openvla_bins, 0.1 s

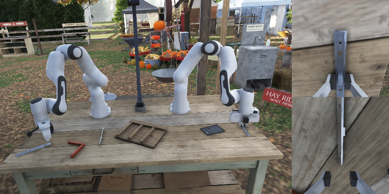R -682 280 1356, 5 93 38, -57 -28 77, 36. L 721 210 1461, 6 93 37, 99 -1 -14, 16. Camera 798, -5 -92 -38

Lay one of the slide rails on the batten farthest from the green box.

128 128 128 128 128 128 113 128 127 127 128 128 128 28
